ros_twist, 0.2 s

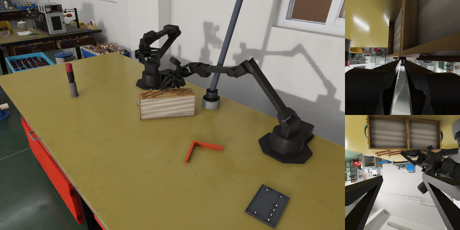R 197 -277 222, 35 88 -32, -93 37 -2, 66. L 251 -132 141, 90 -20 -38, 22 98 1, 6. Camera 1002 781 664, -58 -64 -50, -74 67 1

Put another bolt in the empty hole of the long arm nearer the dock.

right_twist: {linear: {x: 0.000, y: 0.000, z: 0.000}, angular: {x: 0.00, y: 0.00, z: 0.00}}
right_gripper: {position: 0.066}
left_twist: {linear: {x: 0.000, y: 0.000, z: 0.000}, angular: {x: 0.00, y: 0.00, z: 0.00}}
left_gripper: {position: 0.000}
